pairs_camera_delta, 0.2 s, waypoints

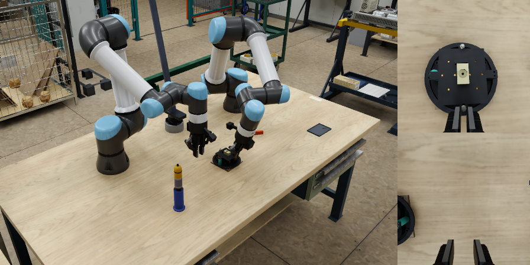R -1 76 1636, 1 86 51, -74 35 -58, 24. L 169 87 1736, -19 64 74, 75 -39 53, 6. Camera 1067, 0 -85 -52

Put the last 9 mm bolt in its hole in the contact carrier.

R: position x=+0 y=+0 z=+0 rotation rx=-0.1 ry=-0.1 rz=+0.1 | L: position x=+0 y=+3 z=+2 grip=+1
